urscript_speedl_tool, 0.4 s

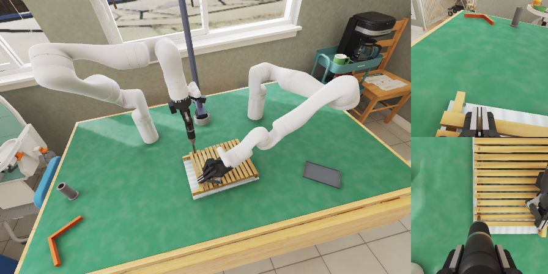R -127 541 608, 6 100 1, 28 -1 -96, 36. L -83 726 439, -83 50 -25, -36 -14 92, 3. Camera 795, -7 72 69, 100 10 0

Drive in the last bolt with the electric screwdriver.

speedl(in_tool([0.002, 0.000, 0.000, 0.00, 0.00, 0.00]), a=5) # right
rq_move(175) # right
speedl(in_tool([0.000, 0.000, 0.000, 0.00, 0.00, 0.00]), a=5) # left
rq_move(234) # left
